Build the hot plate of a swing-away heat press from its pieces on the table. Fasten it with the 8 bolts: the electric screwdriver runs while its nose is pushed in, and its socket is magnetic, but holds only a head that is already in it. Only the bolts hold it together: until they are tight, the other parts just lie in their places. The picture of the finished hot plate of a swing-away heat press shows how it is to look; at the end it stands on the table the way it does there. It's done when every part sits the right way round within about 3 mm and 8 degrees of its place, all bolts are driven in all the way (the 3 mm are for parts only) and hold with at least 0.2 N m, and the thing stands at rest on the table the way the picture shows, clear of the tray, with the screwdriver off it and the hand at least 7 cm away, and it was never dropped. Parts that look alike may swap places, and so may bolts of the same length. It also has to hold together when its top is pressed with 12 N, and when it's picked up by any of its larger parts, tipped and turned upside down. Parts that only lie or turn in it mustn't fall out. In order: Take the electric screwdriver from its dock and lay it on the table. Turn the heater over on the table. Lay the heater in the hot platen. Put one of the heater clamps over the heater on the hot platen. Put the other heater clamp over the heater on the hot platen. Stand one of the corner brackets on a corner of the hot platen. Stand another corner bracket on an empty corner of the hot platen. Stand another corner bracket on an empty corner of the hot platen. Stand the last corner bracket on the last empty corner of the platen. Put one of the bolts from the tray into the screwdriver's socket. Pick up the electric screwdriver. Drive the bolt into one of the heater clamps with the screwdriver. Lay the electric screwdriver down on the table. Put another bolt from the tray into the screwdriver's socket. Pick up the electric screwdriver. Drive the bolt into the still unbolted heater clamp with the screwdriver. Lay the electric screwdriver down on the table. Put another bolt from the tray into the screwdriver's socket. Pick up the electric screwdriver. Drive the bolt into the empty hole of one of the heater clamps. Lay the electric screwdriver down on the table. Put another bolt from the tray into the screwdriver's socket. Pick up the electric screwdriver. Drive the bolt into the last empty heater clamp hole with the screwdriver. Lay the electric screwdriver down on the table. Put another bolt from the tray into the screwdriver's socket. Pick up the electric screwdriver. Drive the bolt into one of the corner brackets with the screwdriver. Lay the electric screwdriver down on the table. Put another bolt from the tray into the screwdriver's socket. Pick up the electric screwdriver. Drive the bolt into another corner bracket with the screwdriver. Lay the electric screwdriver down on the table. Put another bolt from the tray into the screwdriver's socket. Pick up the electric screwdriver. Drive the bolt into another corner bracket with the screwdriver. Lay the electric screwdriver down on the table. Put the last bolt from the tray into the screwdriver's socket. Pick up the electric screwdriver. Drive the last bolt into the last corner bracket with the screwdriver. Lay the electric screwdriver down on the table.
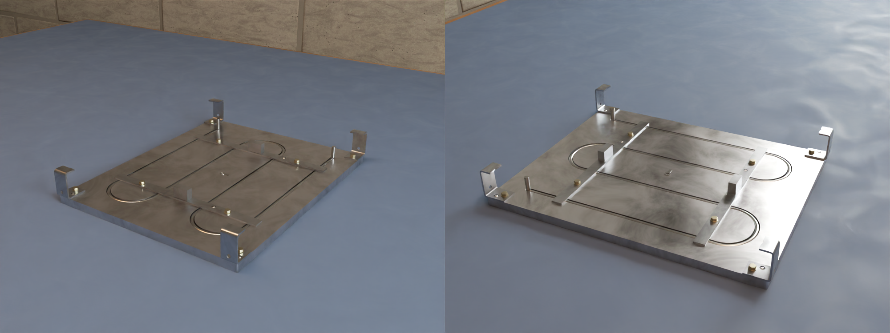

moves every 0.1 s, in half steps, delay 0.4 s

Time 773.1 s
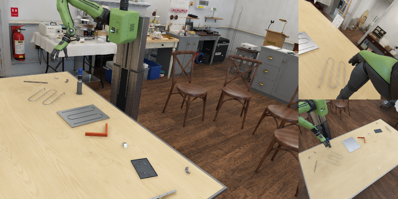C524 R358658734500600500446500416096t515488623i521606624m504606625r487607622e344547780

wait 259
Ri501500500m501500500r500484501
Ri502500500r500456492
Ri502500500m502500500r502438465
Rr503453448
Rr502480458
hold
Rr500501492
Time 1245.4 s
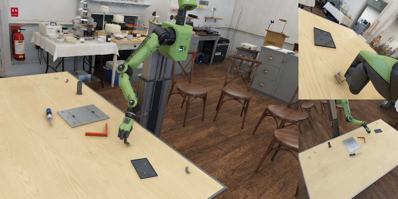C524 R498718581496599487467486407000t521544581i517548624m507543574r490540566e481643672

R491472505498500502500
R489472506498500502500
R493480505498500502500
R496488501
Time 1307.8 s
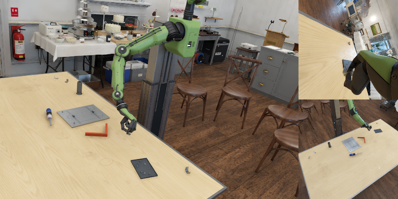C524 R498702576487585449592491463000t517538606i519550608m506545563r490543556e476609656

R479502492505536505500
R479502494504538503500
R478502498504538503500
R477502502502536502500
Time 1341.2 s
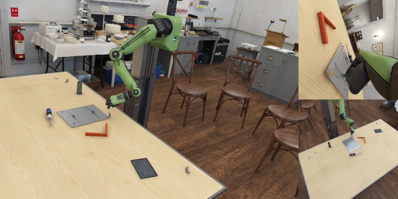C524 R462707660445576535428477435000t521544580i517547624m506543574r490540566e464623691

R500496500
R500488500i500502501
R500472500i500502501e500472500
R500456500e500456500
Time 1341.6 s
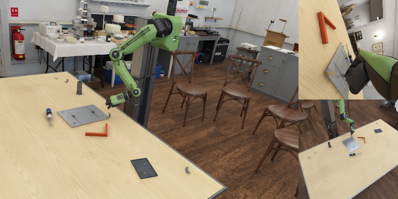C524 R462707660445576535428477435000t521544580i518546624m506543574r490540566e464623691

R500446500e500446500
R500438500e500438500
R500434500e502434500
R500436498e504432501
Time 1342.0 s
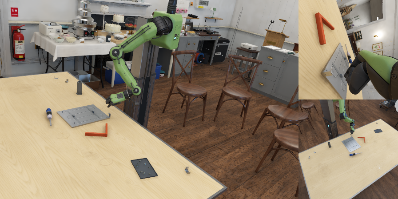C524 R462703660445576535428477435000t521544580i518547624m506543574r490540566e464621691

R498442498e508436501
R498454500e510444504
R500468500e511458504
R500484500
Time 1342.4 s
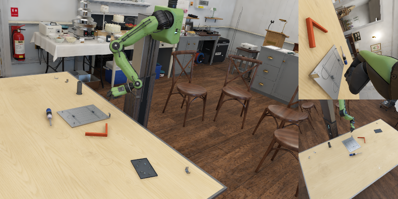C524 R463690661444576533428476434000t521544580i518548625m506543574r490540566e463609691

hold
hold
hold
hold
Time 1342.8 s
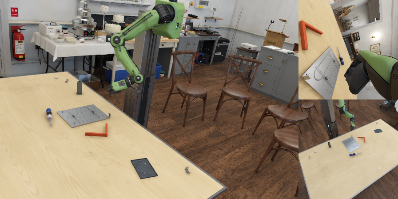C524 R462682661444576534428477435000t521544580i518548625m506543574r490540566e463599691

hold
hold
R500496500
R500494500
R500494500
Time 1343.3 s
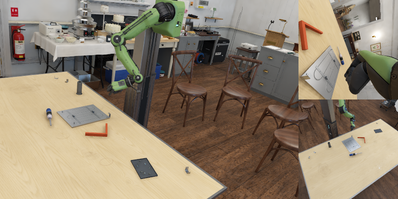C524 R462682660445576535427477435000t521544580i518548625m506543574r490540566e464598691

R500496500500500500500
hold
hold
R500500500500500500500
hold
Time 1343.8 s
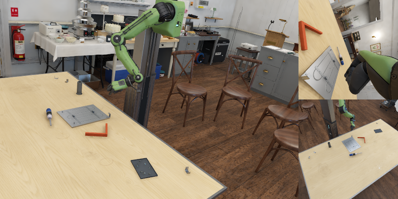C524 R462681660445576534428477435000t521544580i518548625m506543574r490540566e464598691

B499500499
R500500502 B494500497
R497500504 B487500494
R492500509498502500500 B479500493
R490502509 B471500493
R493502507 B463500491
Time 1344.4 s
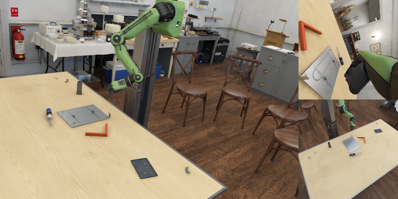C524 R462681661445576534428477435000t521544580i518548625m506543574r490540566e464597691

R493500505500500502500 B456500488
R493500507 B450500484
R490502510500502502500 B444500481
R488504512 B439500477
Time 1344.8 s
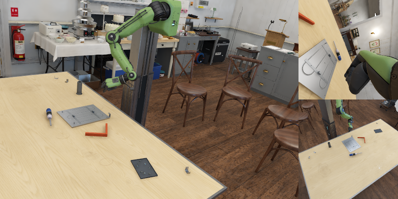C524 R449681671446576537424476439000t521544580i518548625m506543574r490540566e455597699

R488502512498502502500 B435500474
R490502512 B431500470
R492502513 B428501468
R492502511500502502500 B426501465
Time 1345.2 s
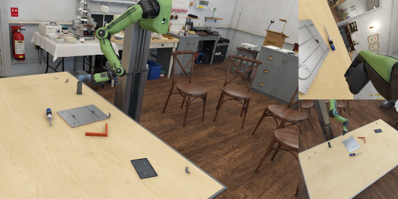C524 R426681690448575541420476445000t521544580i518548625m506543574r490540566e435597717

R494500511 B425501465
B426501465
R499498504 B427502464
B428502464
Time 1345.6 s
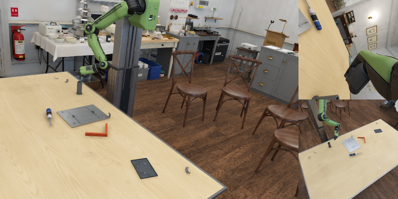C524 R396682720453575545415475453000t521544580i518548625m506543574r490540566e410597744

R502500500 B430501467
R505500497 B434501470
R507498493 B438501470
R505498495500498500500 B444501472
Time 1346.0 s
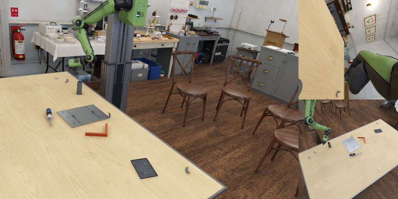C524 R368682755457575550411475462000t521544580i518548625m506543574r490540566e384597776

R506498491 B449501476
R506498491500498500500 B456501479
R508498487500498500500 B463501482
R508496487 B470500486
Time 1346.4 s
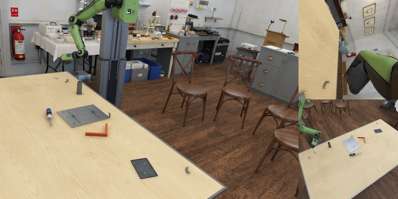C524 R347682785462575553408475470000t521544580i518548625m506543574r490540566e365597806

R509496483500498500500 B477500490
R509498483500496498500 B485500493
R509498485
R507498485
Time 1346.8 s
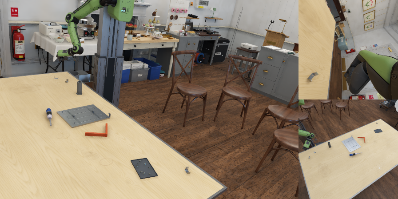C524 R336681805465576555406475475000t521544580i518548625m506543574r490540566e353597828

R507498485502498500500
R504498489
R501498496500498500500
hold
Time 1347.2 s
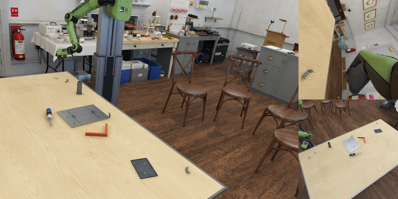C524 R333681809466576555406476474000t521544580i518548625m506543574r490540566e349597835

R499500504
hold
hold
hold
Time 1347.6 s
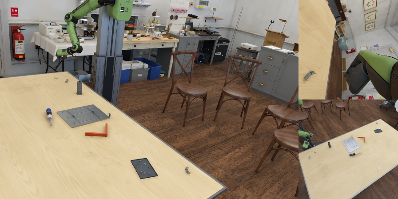C524 R334681806465576555406477473000t521544580i518548625m506543574r490540566e349598833

hold
R500500500500500500500
R506500499496502499500
R519502493486508500500
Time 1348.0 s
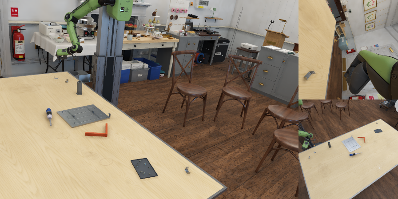C524 R334681806465576555406477473000t521544580i518548625m506543574r490540566e349597833

R530502491476512500500
R534502490472514499500
R536500490472516499500
R539500486472516499500
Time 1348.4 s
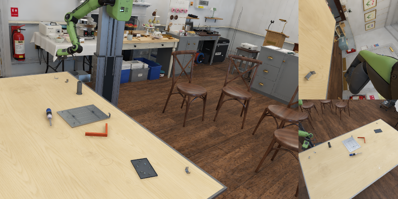C524 R335681806466577554406476475000t521544580i518548625m506543574r490540566e349598833

R537500484472516497500
R537498486472516497500
R537498488470518497500
R536498490472518497500
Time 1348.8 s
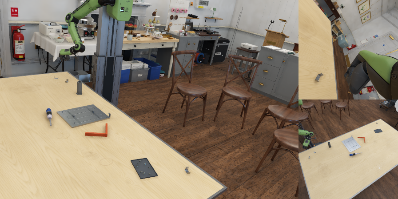C524 R342682803471587541404473490000t521544580i518548625m506543574r490540566e350599835

R534498490472518497500
R534498490474520498500
R534498490474520498500
R534496490474520496500
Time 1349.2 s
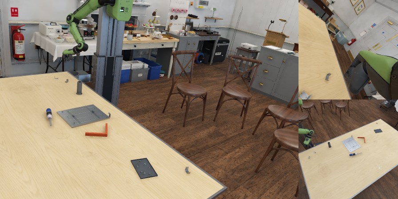C524 R350682800477594524404474508000t521544580i518548625m506543574r490540566e352600836

R526496492478516496500
hold
R504500501
hold
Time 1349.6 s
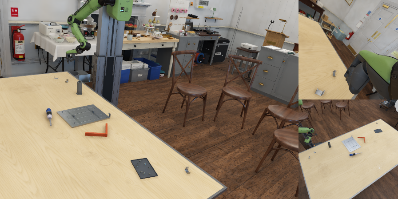C524 R357681797481598509406479526000t521544580i518548625m506543574r490540566e354602837

hold
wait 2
R500508500
R500522500e500524500
R500538500e498542500
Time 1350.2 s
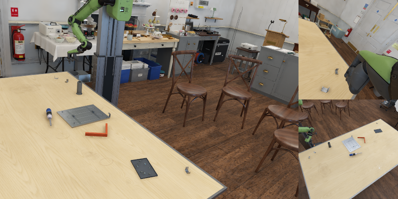C524 R360681796482598503407482532000t521544580i518548625m506543574r490540566e355603838

R502550500e498556500
R502558500e498562500
R502564500e498568500
R502564500e496570501
R502558500e492570501
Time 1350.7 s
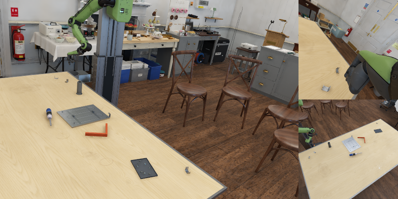C524 R360685796482598503407482532000t521544580i518548625m506543574r490540566e355607838

R502550500e488564500
R500536502e487554502
R500520502e487538502
hold
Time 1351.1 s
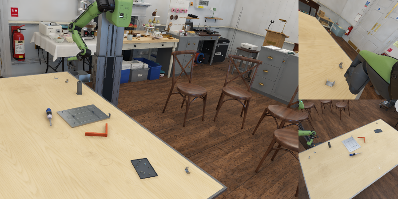C524 R360698796483599504407483532000t521544580i518548625m506543574r490540566e356618838

hold
hold
hold
hold
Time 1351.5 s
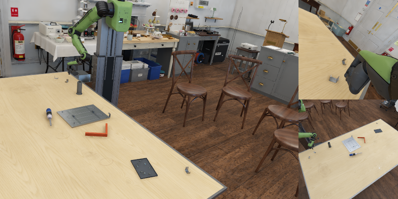C524 R360706796483598503407482532000t521544580i518548625m506543574r490540566e355627838

hold
hold
hold
hold
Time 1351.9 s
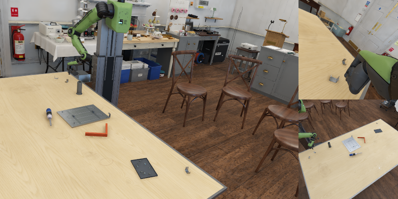C524 R360706796482598503407482532000t521544580i518548625m506543574r490540566e355628838

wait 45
R498504498
R494510497
R489520494500502502500
R485528493
R487530494498502500500
R492526497
R496520499500502498500
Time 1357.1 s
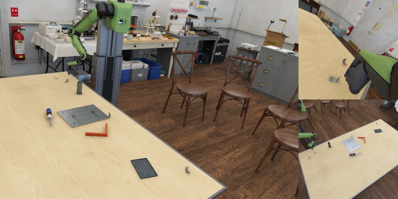C524 R359707795482598503407482532000t521544580i518548625m506543574r490540566e355628838

R500516500
R502510500
hold
R500500500
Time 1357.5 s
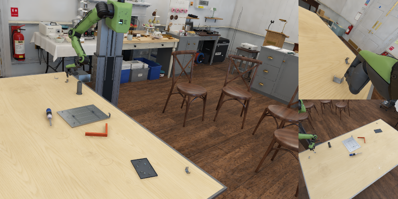C524 R357713794482598503407482534000t521544580i518548625m506543574r490540566e357630837

hold
hold
hold
hold
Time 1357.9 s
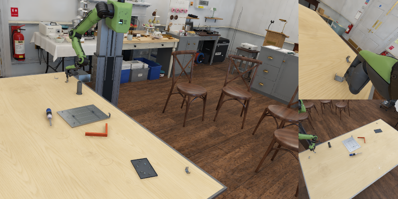C524 R357715794483599504408483534000t521544580i518548625m506543574r490540566e358631836

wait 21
R500504500500500500500
R500508500
R500508500
R500506500500500500500
R501504504
R501502506
R501504506500500498500i499500500
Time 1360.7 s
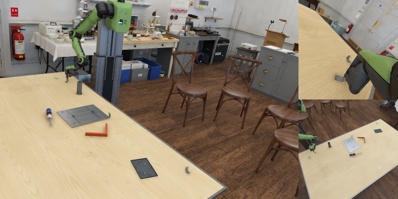C524 R357716794483599504408483534000t521544580i518548625m506543574r490540566e358631836

R501504506
R503504509
R503502509
R503502509
